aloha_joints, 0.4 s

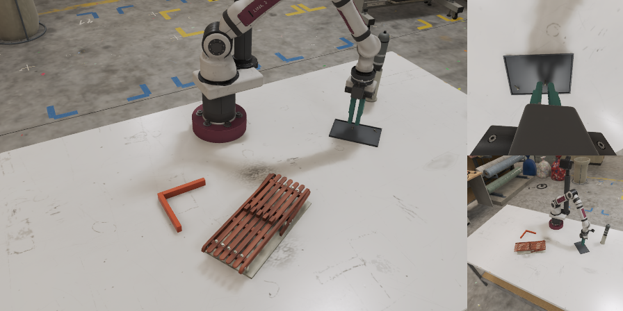R joints -61 43 101 -11 42 107, 200 365 37, 1 0 -100, -82 -57 -1, 11. Camera 1057 -483 827, -69 35 -63, 45 89 0
[-1.071, 0.748, 1.767, -0.196, 0.728, 1.860, 0.14]

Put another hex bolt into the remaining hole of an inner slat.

[-1.085, 0.806, 1.741, -0.171, 0.691, 1.846, 0.14]
